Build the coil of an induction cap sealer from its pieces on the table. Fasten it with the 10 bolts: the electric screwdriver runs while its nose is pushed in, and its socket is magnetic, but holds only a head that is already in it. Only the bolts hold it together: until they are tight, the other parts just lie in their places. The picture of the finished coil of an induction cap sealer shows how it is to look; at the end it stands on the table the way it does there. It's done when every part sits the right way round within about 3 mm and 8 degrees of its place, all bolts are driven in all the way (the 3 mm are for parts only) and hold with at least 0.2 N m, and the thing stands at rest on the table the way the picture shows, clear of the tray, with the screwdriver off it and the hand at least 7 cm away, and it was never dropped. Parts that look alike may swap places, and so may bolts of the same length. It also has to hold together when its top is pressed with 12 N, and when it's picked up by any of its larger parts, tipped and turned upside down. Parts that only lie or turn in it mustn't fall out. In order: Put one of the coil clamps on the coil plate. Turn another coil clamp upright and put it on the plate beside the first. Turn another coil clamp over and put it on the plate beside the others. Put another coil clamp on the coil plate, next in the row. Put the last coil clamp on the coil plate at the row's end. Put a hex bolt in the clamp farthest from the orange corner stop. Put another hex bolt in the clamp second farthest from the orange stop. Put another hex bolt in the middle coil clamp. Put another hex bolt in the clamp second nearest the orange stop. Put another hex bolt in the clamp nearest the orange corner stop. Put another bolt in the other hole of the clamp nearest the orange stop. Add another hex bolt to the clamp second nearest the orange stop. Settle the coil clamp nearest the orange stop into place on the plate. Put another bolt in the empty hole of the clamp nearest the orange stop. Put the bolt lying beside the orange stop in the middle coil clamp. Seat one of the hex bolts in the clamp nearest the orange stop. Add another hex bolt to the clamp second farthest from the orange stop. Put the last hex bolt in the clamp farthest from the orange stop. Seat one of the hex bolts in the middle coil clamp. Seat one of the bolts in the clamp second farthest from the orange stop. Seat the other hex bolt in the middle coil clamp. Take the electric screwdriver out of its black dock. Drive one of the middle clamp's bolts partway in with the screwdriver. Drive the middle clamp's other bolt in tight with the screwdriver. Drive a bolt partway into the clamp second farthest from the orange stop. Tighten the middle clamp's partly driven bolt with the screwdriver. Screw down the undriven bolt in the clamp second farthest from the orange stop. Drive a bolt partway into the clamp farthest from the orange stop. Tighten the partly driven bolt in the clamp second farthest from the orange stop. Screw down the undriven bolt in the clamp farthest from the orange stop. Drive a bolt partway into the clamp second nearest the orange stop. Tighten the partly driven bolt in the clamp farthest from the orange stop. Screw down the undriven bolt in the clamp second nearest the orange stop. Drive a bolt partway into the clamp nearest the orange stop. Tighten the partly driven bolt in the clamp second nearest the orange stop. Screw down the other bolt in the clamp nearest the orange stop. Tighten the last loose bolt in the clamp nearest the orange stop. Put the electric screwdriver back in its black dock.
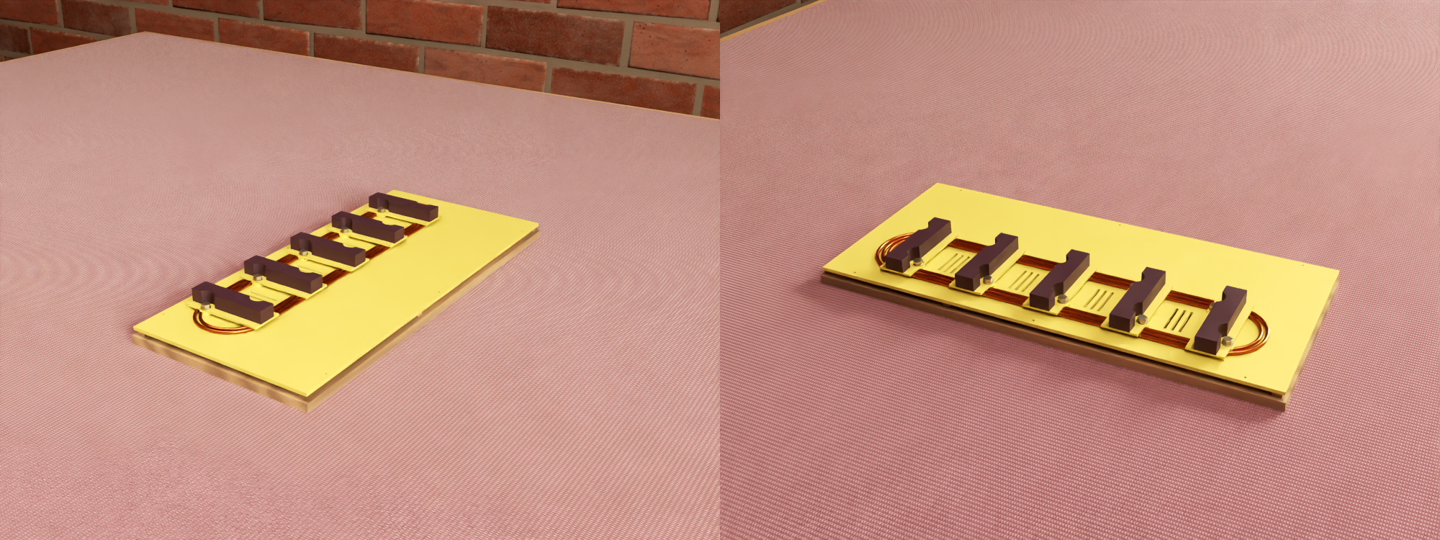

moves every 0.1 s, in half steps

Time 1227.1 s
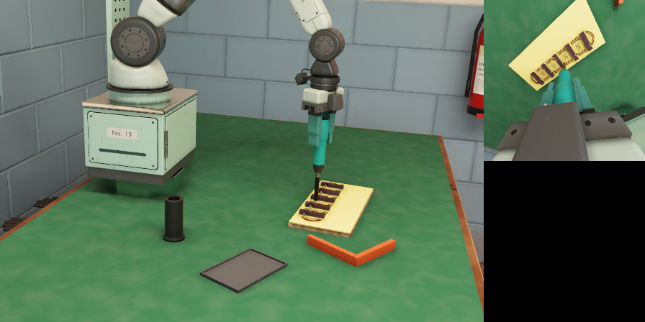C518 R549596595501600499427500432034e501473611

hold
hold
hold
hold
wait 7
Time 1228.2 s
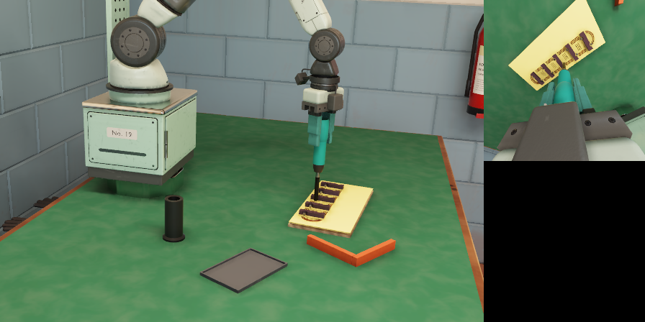C518 R549596595501600499427500432034e501473611

hold
hold
hold
hold
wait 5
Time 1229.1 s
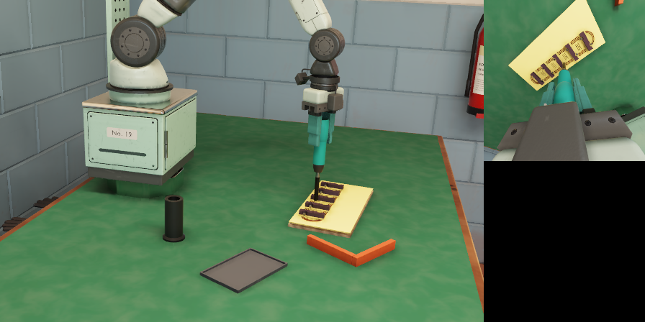C518 R549596595501600499427500432034e501473611

hold
hold
hold
hold
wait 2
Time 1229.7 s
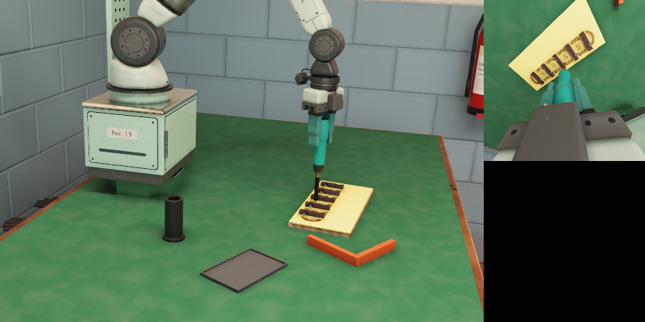C518 R549596595501600499427500432034e501473611

hold
hold
hold
hold
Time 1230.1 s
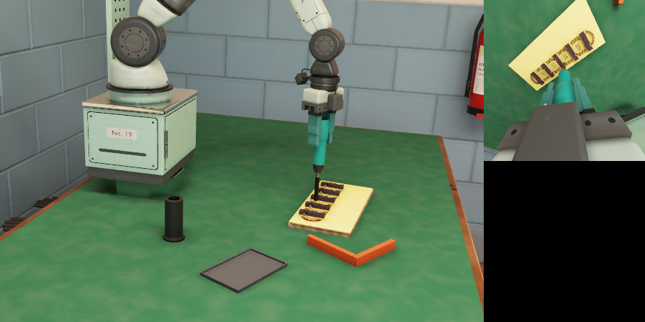C518 R549596595501600499427500432034e501473611

hold
hold
hold
hold
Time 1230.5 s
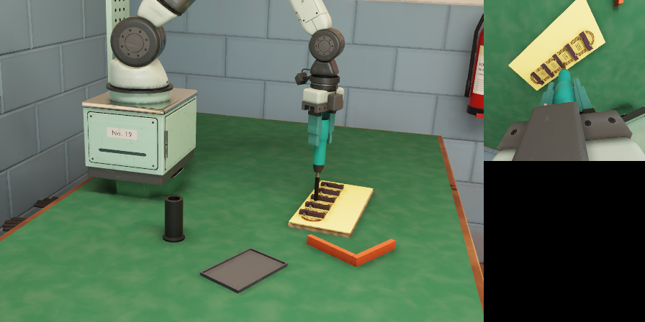C518 R549596595501600499427500432034e501473611

hold
hold
hold
hold
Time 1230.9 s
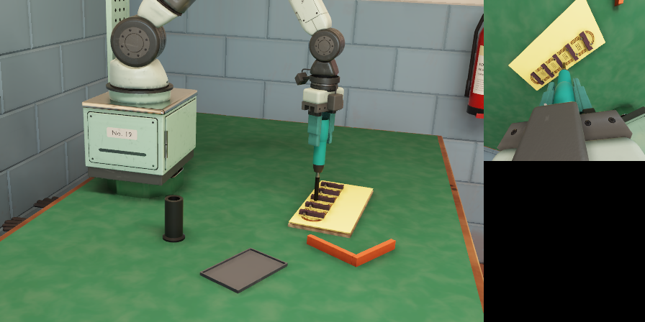C518 R549596595501600499427500432034e501473611

hold
hold
hold
hold
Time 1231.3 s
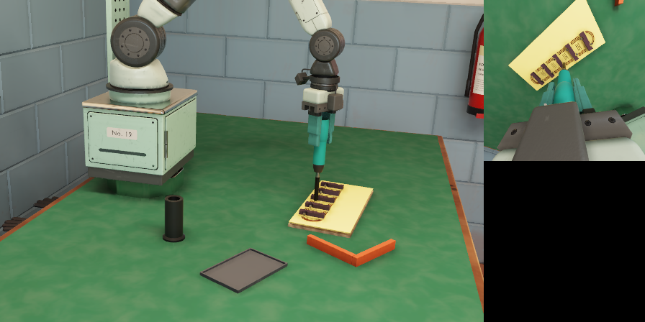C518 R549596595501600499427500432034e501473611

hold
hold
hold
hold
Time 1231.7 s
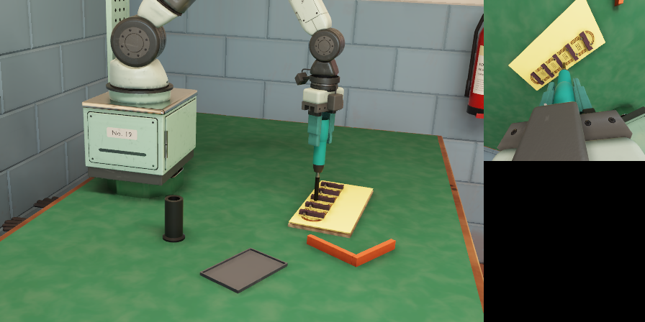C518 R549596595501600499427500432034e501473611

hold
hold
hold
hold
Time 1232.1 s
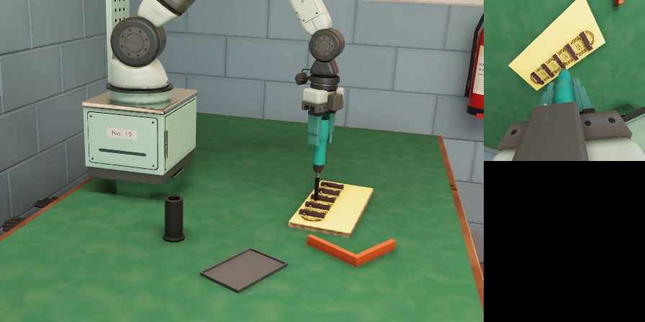C518 R549596595501600499427500432034e501473611

hold
hold
hold
hold
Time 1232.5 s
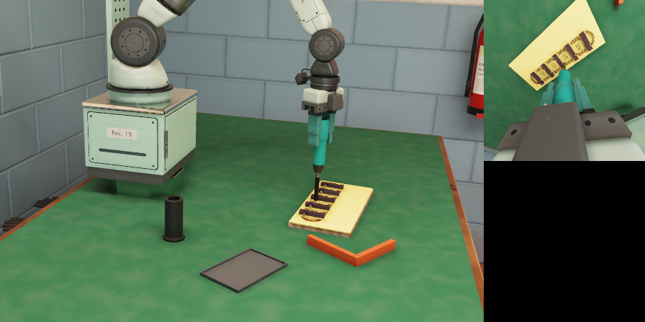C518 R549596595501600499427500432034e501473611

hold
R500502498502500500500
R501502494504500499500
R499502492506500499500
R496502491507500497500
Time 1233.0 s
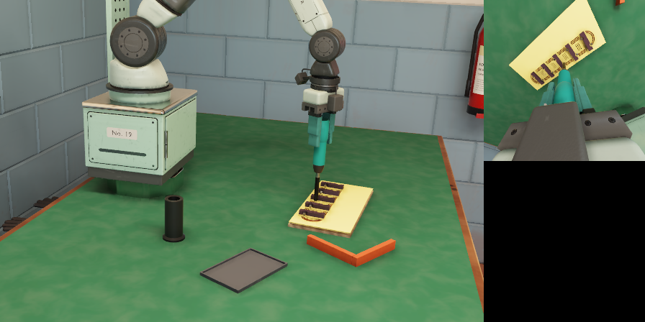C518 R549596594501600502427502432034e501473608

R495502487509500496500
R495500483511500496500
R492502481513500495500
R492502479515502495500
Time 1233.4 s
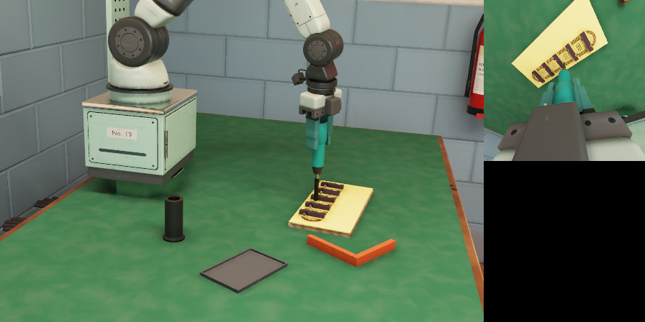C518 R548596591505599511427511432034e498473599

R492502479515500495500
R492502479515500493500
R492504479513500494500
R492504479515500495500
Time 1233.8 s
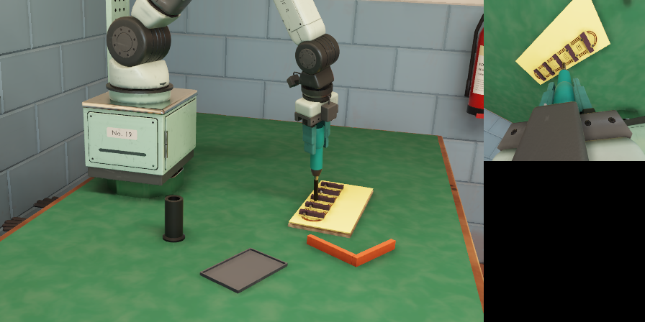C518 R546597586510597524428523435034e495474587

R492504479515500495500
R492506479513500495500
R492506479513500495500
R492504481511500496500
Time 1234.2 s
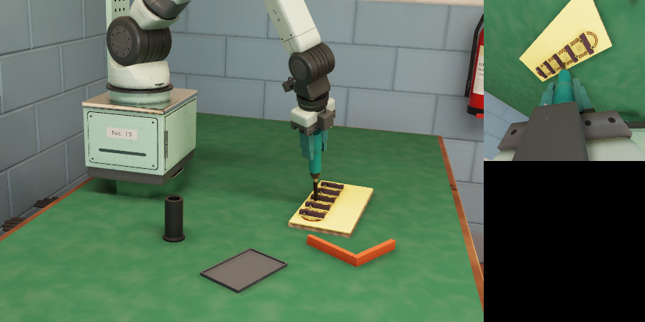C518 R545598582514592536429534438034e492477575

R495502485509500496500
R495500487507502497500
R499500492506500497500
R499500496504500499500
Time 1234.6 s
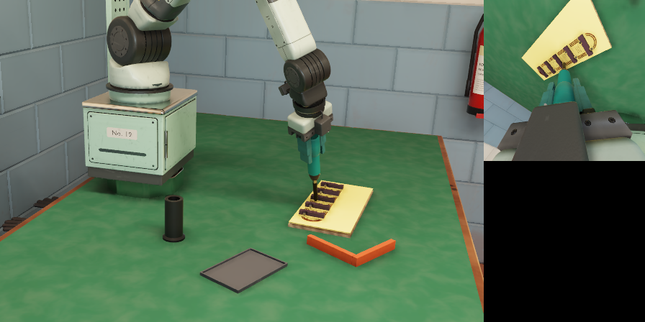C518 R544599579516590541430540441034e490479569

R500496498504500499500
R498492498
R500486498500500500500
R500480498496498501500
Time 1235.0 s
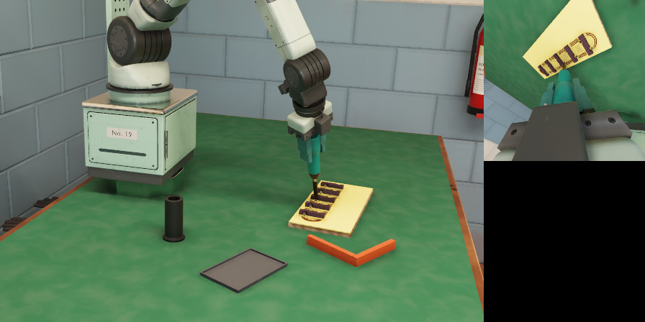C518 R544597579517589542430541441034e489478569

R508476511490490500500
R515474528482484501500
R521478539478480502500
R523484545476478500500
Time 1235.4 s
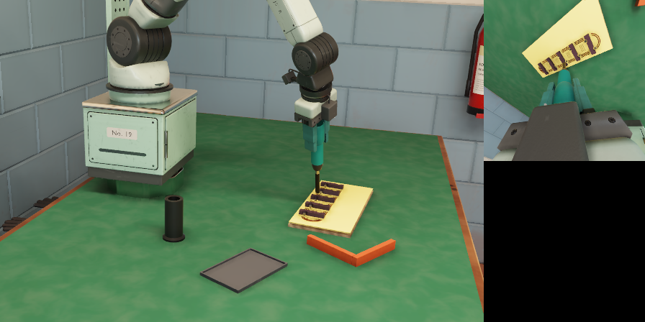C518 R547593584512594533437532429034e491474580

R522488543476478500500
R522490543478476502500
R522490543480476502500
R520494543480474502500
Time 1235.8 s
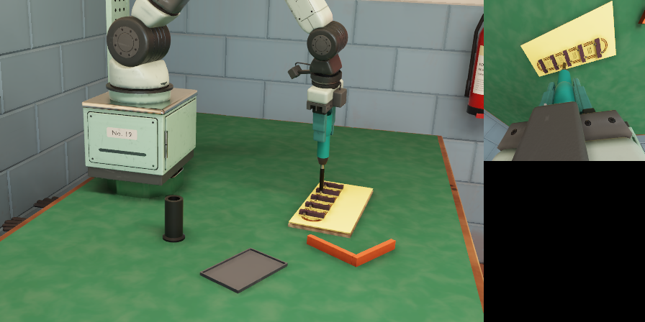C518 R551591594506598517451518415034e495471594

R520496543482474501500
R520498543482474503500
R520500541484474503500
R517504536486476503500
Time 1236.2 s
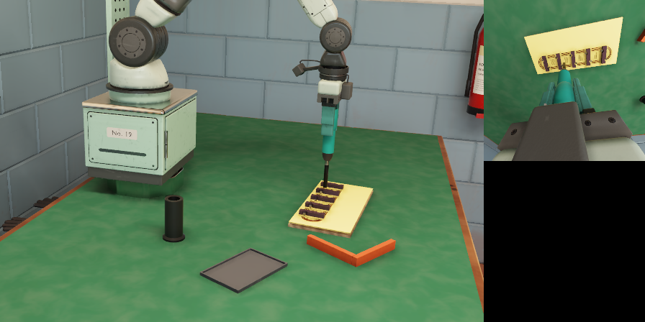C518 R556591603502600504469505405034e499472606

R511506524490482502500
R506508511
R503506504500498500500
hold
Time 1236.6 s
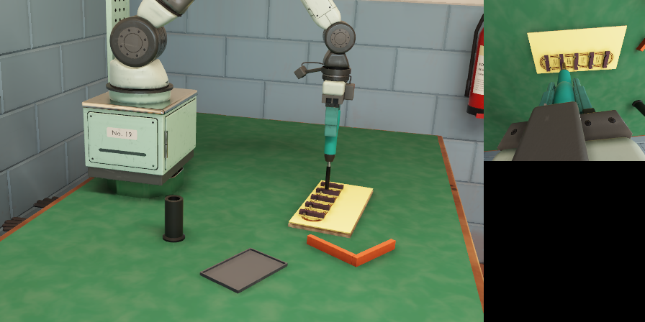C518 R557592606501600500476500403034e502474609

hold
hold
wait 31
R496498499
R490498500
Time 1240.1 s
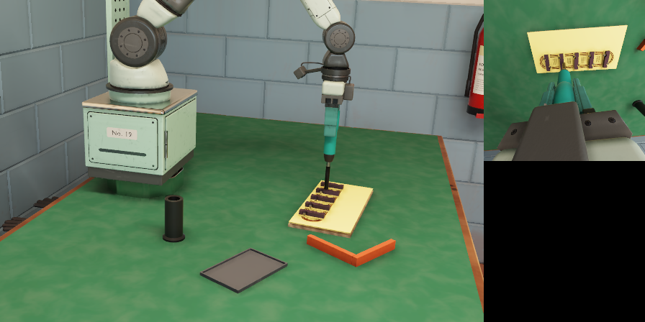C518 R557592606501600500476501403034e501474609

R486498501
R484498501
R488500500
R496504499
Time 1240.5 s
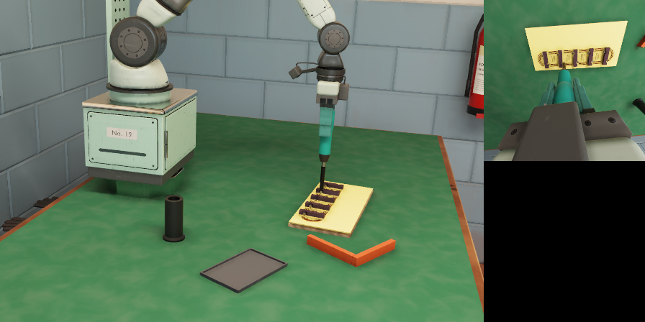C518 R554593606501600500476501403034e500472609

R500506500
R500506500
hold
R500500500
hold
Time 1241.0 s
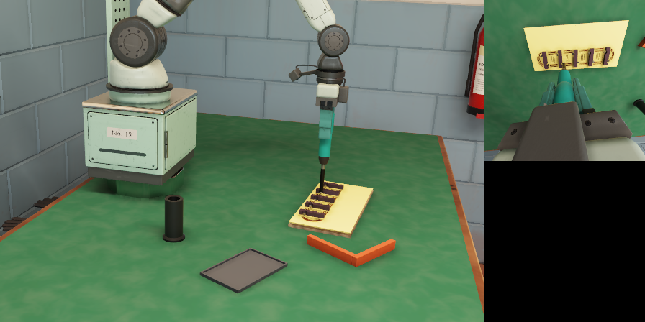C518 R554594606501600500476501403034e501473609

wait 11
R500500500
hold
hold
hold
hold
hold
hold
hold
hold
R500500500
